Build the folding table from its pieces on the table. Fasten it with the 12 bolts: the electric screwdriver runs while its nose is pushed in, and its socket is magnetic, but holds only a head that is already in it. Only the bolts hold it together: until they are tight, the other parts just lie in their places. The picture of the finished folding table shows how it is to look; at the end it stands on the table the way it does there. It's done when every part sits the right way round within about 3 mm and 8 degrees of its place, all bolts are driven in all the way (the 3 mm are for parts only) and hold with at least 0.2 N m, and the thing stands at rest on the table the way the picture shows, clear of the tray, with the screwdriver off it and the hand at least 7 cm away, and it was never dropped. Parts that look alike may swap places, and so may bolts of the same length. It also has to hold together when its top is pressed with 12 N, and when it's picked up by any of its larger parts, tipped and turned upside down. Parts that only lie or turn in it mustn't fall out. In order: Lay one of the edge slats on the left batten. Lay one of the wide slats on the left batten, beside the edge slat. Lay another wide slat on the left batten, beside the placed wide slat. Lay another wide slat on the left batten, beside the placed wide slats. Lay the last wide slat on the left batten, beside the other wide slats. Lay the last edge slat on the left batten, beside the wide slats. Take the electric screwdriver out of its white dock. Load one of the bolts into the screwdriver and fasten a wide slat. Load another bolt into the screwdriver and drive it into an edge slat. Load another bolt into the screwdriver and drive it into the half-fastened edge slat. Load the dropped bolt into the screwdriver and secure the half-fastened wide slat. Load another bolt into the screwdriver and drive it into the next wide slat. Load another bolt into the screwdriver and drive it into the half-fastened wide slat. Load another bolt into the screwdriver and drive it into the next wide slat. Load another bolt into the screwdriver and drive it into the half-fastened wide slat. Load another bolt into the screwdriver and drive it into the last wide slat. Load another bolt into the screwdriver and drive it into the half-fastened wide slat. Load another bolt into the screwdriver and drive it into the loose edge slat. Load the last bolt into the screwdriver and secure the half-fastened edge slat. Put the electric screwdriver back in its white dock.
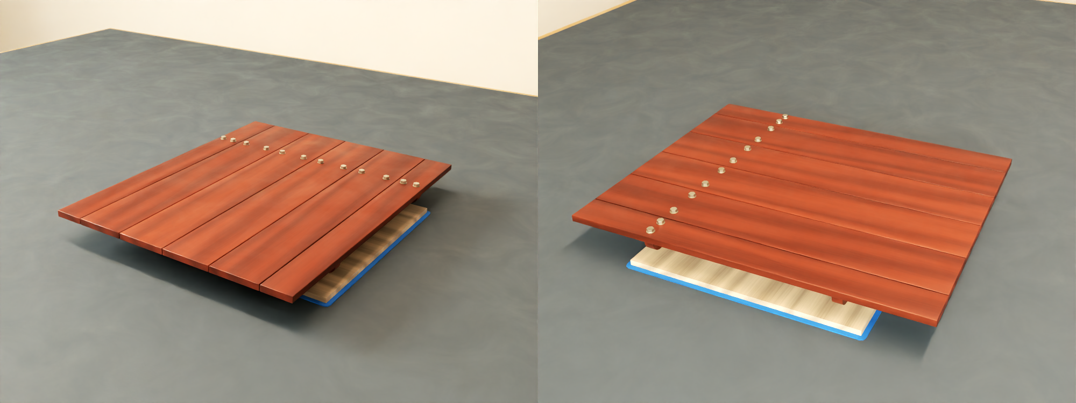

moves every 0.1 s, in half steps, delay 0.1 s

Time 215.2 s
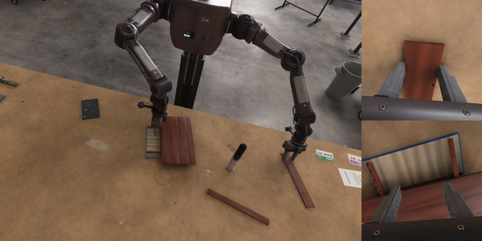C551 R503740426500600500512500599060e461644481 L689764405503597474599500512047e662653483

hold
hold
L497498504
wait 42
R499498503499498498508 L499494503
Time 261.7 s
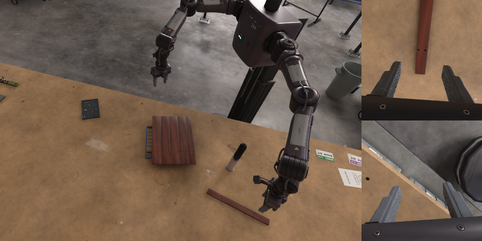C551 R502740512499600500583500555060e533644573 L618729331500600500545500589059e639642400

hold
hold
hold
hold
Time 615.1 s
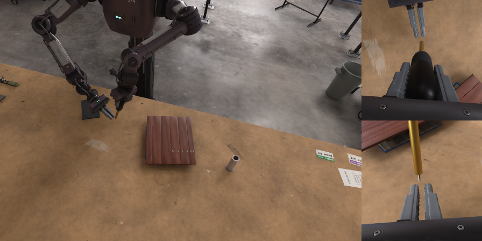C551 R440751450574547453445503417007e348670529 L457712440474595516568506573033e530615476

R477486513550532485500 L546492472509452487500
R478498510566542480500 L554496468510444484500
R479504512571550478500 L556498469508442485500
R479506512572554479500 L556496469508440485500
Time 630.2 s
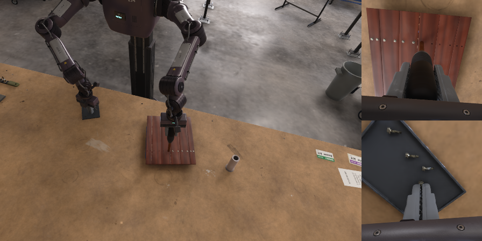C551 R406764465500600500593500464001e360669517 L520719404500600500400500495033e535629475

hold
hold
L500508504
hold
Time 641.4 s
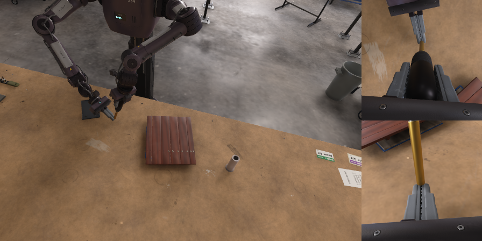C551 R443755449574547452446500416000e356665518 L454716443473595515573510567033e528616475

R501500502499500498513
hold
hold
hold
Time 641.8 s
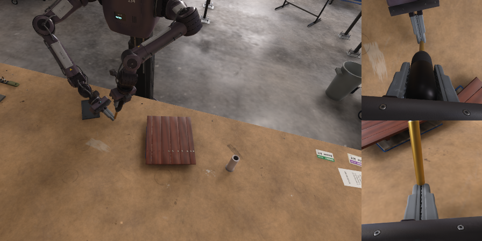C551 R444755449575546452446500416014e356666518 L454716443473595516573510567033e528616475

R501498502
hold
R497496504e497504504 L503492501
R494494505 L504486500
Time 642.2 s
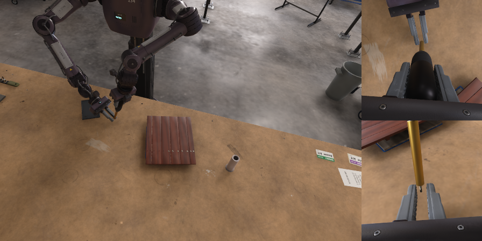C551 R443755449575546452446500416013e356666518 L454716443473595516573510567033e528616475

R487484510499500503500e483498515 L511480495504492498500
R482474513498498505500 L519476489505482496500
R467476515499492516500 L529478482505472491500
R454480515497486532500e474448501 L536484479507460488500
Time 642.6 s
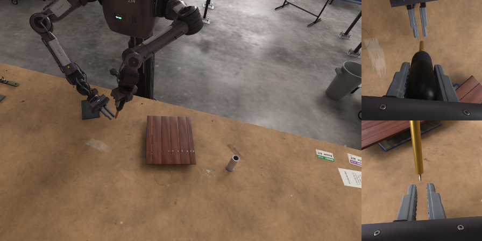C551 R439751451573551454449496414013e350661521 L458712440474595515564505576033e530615476

R444494513496476548500e482442495 L545490473509450487500
R435508513498466561500e495444485 L549494468509444487500
R430514511501458568500e511444471 L551496467508440485500
R425514511504454569500e526448461 L554498468508440485500
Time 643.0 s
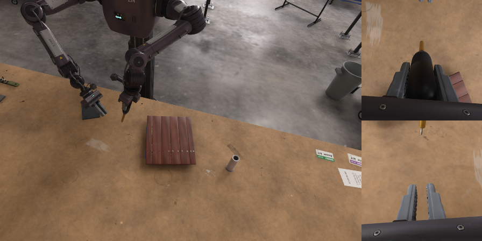C551 R427752453558574465471479407013e348648518 L467711433478597513533495594033e533616477

R419512511508448569500 L553496466508440485500
R414512514513442569500 L552496469507440486500
R419510511515446561500 L549498473506442489500
R434504509518454549500 L550496474506444489500
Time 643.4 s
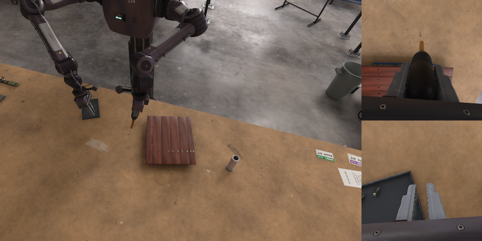C551 R407755456518598490527485405013e360636508 L480711425484598509480488597033e535618477

R452500507516466534500 L549494473503444488500
R470500503510480522500e541502479 L548496471503440488500
R484500503505490511500 L548496471504438489500e488508493
R493498503e508506494 L547494469502440490500
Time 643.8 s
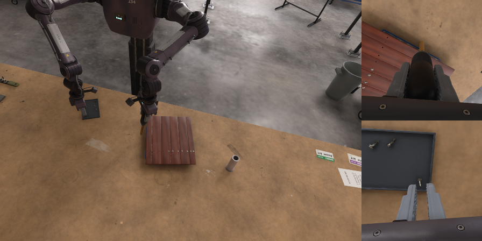C551 R400756456502600500544499410013e368634503 L490711418489599506442488581033e536621477

L546492467499440489500
L546498472501438488500
L547494469500438491500
L550496470498440492500
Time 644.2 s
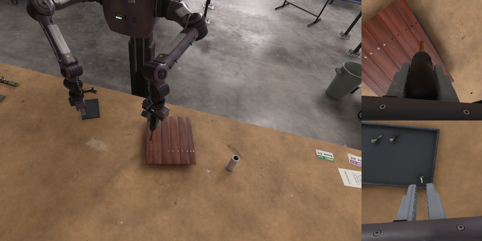C551 R399756456501600500545500411013e368634503 L501710411495600503411494545033e534622475

L547496473498444492500
L540496477497450493500
L529500482497462495500
L521506488498472496500
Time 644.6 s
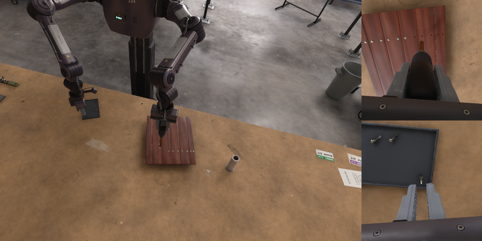C551 R399756456501600500545500411013e368634503 L512711403499600500400499502033e532625474

L511506495499484498500
L504506503
hold
hold
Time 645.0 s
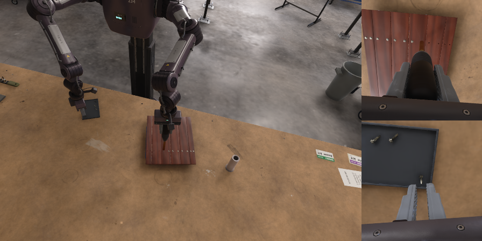C551 R399756456501600500545500411013e368634503 L513713402500600500400500495033e531627474

hold
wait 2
L498496505499500498500
hold
hold
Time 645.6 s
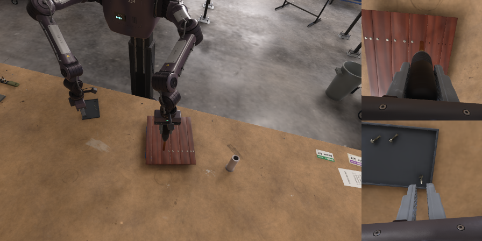C551 R399756456501600500545500411013e368634503 L513713402501600500400501495033e531627474

hold
hold
hold
hold
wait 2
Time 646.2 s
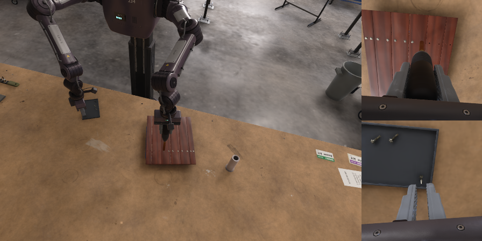C551 R399756456501600500545500411013e368634503 L513713402501600500400501495033e531627474

hold
hold
hold
hold
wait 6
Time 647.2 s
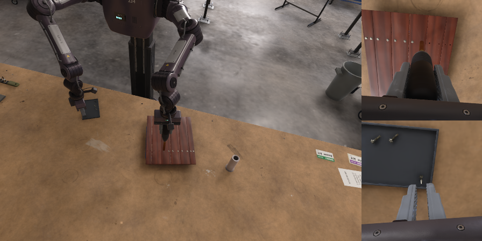C551 R399756456501600500545500411013e368634503 L513713402501600500400501495033e531627474

hold
hold
R500500504497500499500 L499496507
R500504504495500498500 L499500512
R503510505489500496500 L498502514
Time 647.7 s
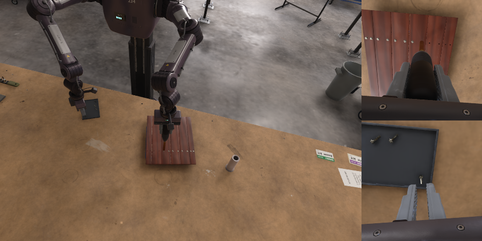C551 R400756456501600499545498411013e367635503 L513713403501600500400501495033e532627474

R505518506484500494500 L498502510
R505520506484500494500 L498500505
R504520505489500494500 L495500504
R504516503494500496500 L496500506
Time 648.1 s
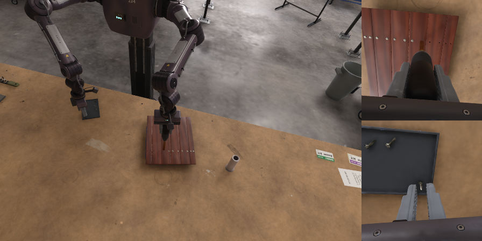C551 R401760457505599489545488411013e363637505 L513714403501600500400501495033e532628474

R499514503 L500500504
R499510503 L503500505
R499506503 L501498506
hold
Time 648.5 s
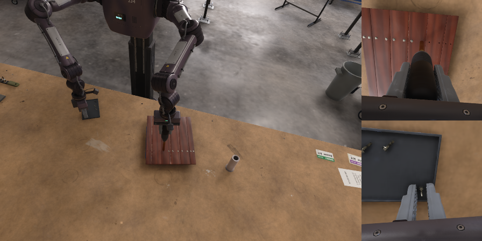C551 R401763457506599487545486412013e363639505 L513715403500600500400500495033e533628474

hold
hold
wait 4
L500498504
L500500504
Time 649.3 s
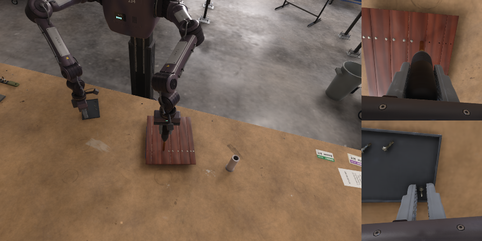C551 R401763457506599487545486412013e363639505 L513715403500600500400500495033e532628474

L498502505
L498502505
L498504505
L498504505
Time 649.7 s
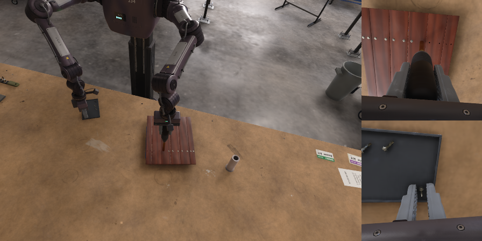C551 R401763457506599487545486412013e363639505 L513716403501600500400501495033e532629474

L498508505
L499510503
L499510503
L500512504
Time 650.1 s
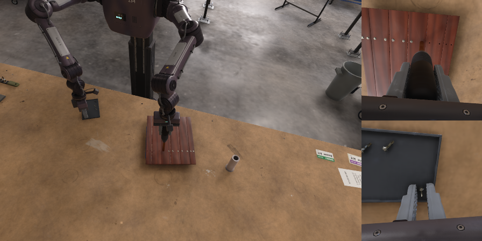C551 R401763457506599487545486412013e363639505 L513717403501600500400501495033e531629473

L500512504
R499502503500500500497
hold
hold
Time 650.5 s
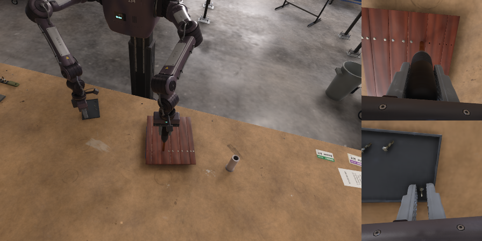C551 R401763457506599487545486412013e363639505 L513718403501600500400501495033e531630473

hold
R500500500500500500497
hold
R501500497497500499497 L500510504
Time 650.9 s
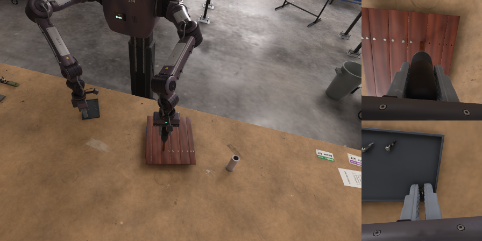C551 R401763458506599488545486412007e363639505 L513718403501600500400501495033e531630473

hold
L502510504
L501510502
hold
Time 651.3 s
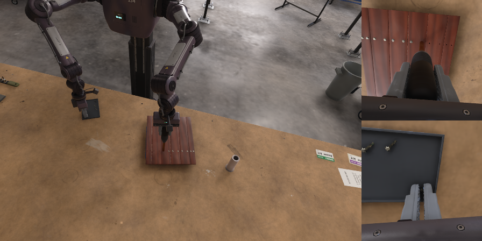C551 R401763458506599487545486412006e363639505 L513718403501600500400501495033e531630473

R501500497500500500507 L498510505
L500510504
hold
L500510504
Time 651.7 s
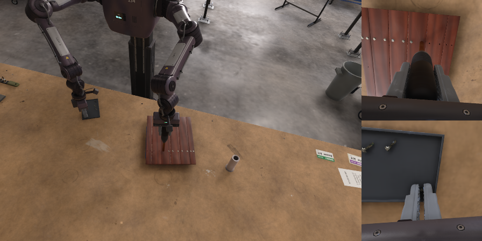C551 R401763458506599488545486412006e363639505 L513718403501600500400501495033e531630473

hold
R501498497 L500510504
R502496499
R504494503 L500510504
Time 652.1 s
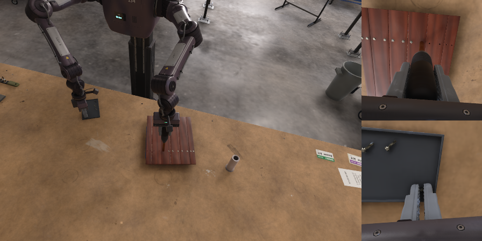C551 R401763457506599487545486412006e363639505 L513718403501600500400501495033e531630473

R506494508
R509496509 L500510504
R511498510e495510504
R509500509 L500512504
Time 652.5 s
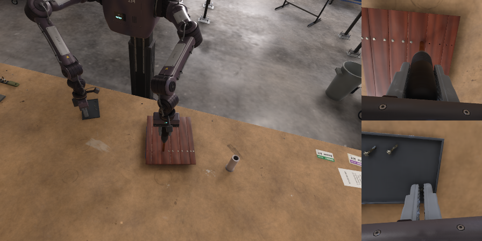C551 R402762459506599487545486412006e362639506 L513718403501600500400501495033e531630473

R505504506500500500514e495516504
R504502503500500500507 L500510504
hold
R500498500
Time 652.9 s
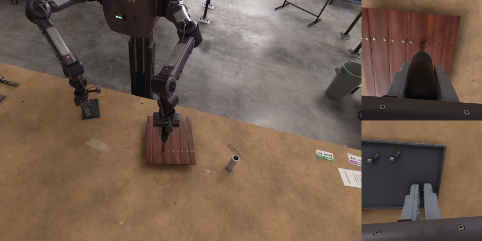C551 R403763460506599487545486412017e361641507 L513718403501600500400501495033e531630473

hold
hold
hold
hold
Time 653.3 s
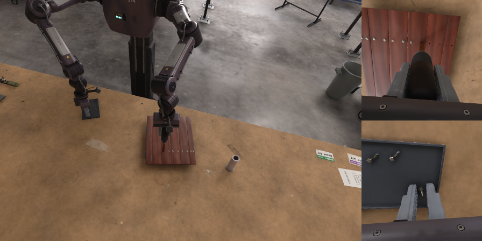C551 R403763460506599487545486412013e361641507 L513718403501600500400501495033e531630473

hold
R498496501 L500510504
R498490501500500500495
R496478500508500503500
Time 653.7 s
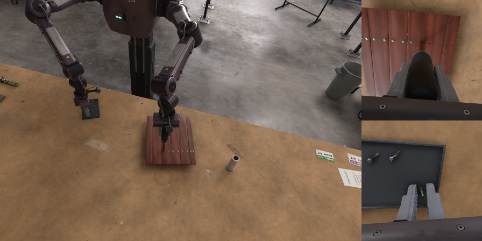C551 R403762460506599487545486412013e361640507 L513719403501600500400501495033e531630473

R489468496515500508500
R489470494515500508504
R490480498514500507500
R493488499509500505500
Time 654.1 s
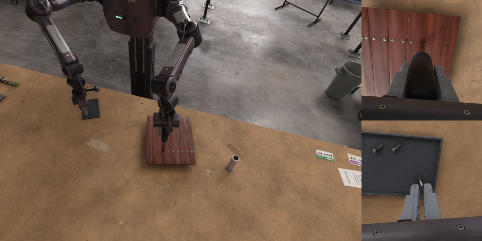C551 R401757459502600497545496411006e365637504 L513719403501600500400501495033e531630473

hold
hold
hold
hold
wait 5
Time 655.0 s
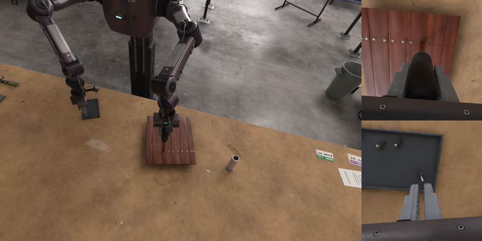C551 R400756459500600499545499411007e366637504 L513719403501600500400501495033e531630473

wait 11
R500500500 L500508504
R500504500500496500500 L500506504
R501508502500492500500 L500500504
R501516502500490500500 L501488506
R501522502500486500500 L501476506
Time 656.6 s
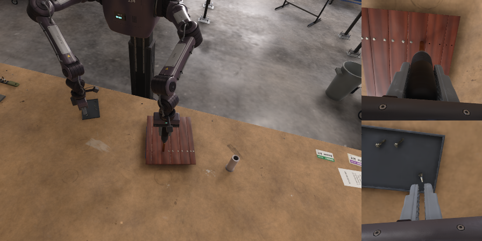C551 R401759458500600500551500414007e367638503 L513717403501600500400501495033e532629474

R501522502500486500500 L501464506
R497518504498492501500 L499454507e489478501
R498516505497496499500 L497462508
R498512505499498498500 L496474506
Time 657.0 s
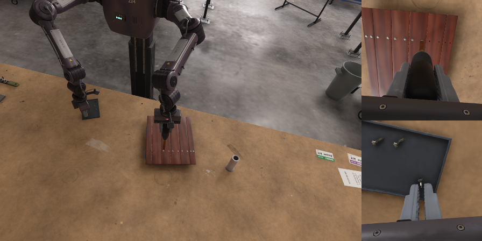C551 R401763458500600499556499417007e368641503 L513710403501600500400501495033e533625475

R496508502 L497486504
hold
R501502502
R501502502500500500503
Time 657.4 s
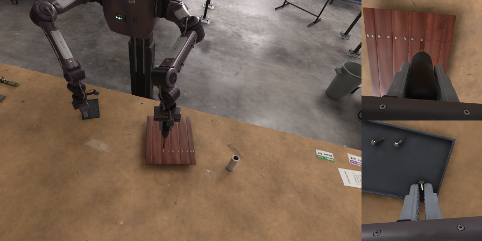C551 R400764458500600500556500417007e368641503 L513709403501600500400501495033e532624475

R499502503500500500503
R499502503500500500503
R501502502498500501503
R501502502498500501503
R499502503499500498489
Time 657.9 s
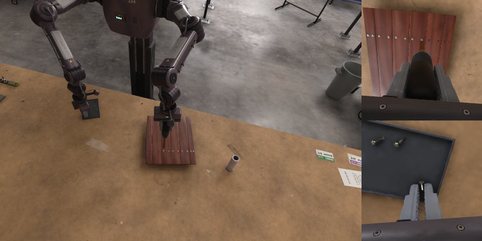C551 R401764458500600499556500417010e369641502 L513709403501600500400501495033e532624475

hold
hold
hold
hold
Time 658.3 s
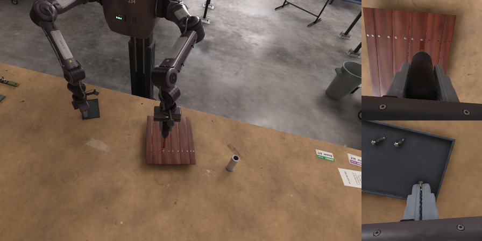C551 R401764458500600499556499417001e368641503 L513709403501600500400501495033e532625475

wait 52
R500498500 L494496507
R500492500 L486496513501502502500
R508482498497506495500 L471494523503508505500
R521476497493518486500 L452494538503514507500e501484502
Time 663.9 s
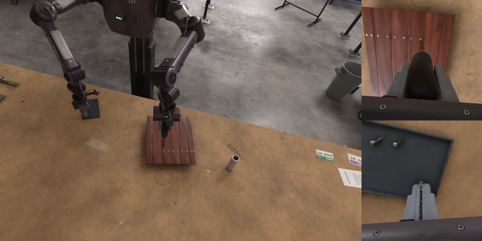C551 R402762458502600499554498416001e367640503 L510709405499600501400499498033e534624475

R540480495487532473500 L433494551504518509500
R563488493484546457500 L423494556505520511500
R577492486483556446500 L417496559506520513500
R582492482487558440500 L413496560507522514500e495500498
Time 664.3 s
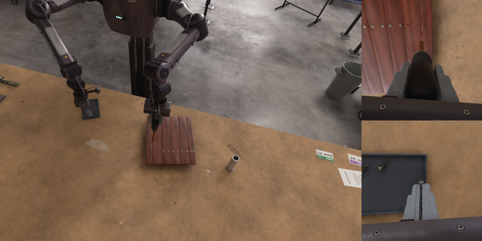C551 R412759456524596486527480406001e356645511 L496709415492600505401492510033e537622476

R584490481491558434500 L413496560505522515500
R586488482497556427500 L414494558504522514500
R583488483502552424500 L415494560504522514500
R575488485505544427500 L413494559503522516500e481504493
